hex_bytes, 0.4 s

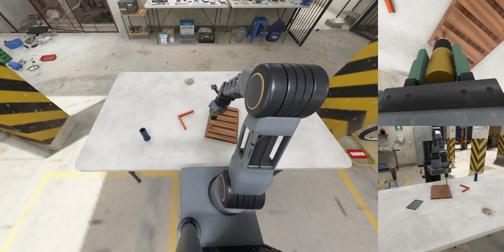R 152 564 478, -13 97 22, 87 0 49, 37. Base. Camera 773, 0 83 55, 100 0 0

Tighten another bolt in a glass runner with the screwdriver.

800800800800800800B45800800800
